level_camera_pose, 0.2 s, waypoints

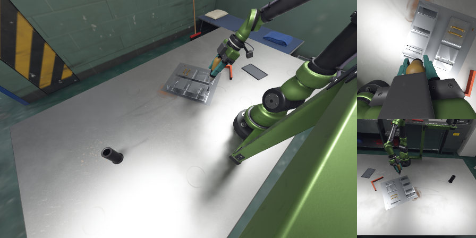R 171 371 511, -44 90 -3, -11 -3 99, 37. Camera 531, 0 85 52, 100 0 0
R543593378456590497489497599037

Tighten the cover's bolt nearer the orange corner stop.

R543593378456590497489497599027
